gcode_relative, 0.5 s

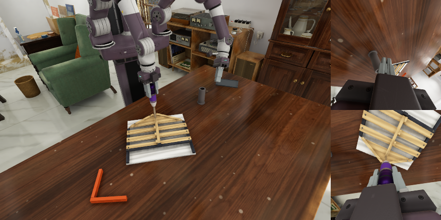R 466 -77 953, 4 2 -100, 26 -97 -1, 35. L 467 336 899, 36 -41 -84, 85 -21 48, 2. Base. Camera 1147 -330 1423, -71 33 -63, 46 89 -5

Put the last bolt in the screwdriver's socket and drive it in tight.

T1 G91 G1 X0.5 Y0.6 Z-1.4 A0.0 B0.0 C0.0 S0.0
T2 G91 G1 X-5.4 Y-56.8 Z22.3 A-18.1 B17.9 C19.8 S0.0
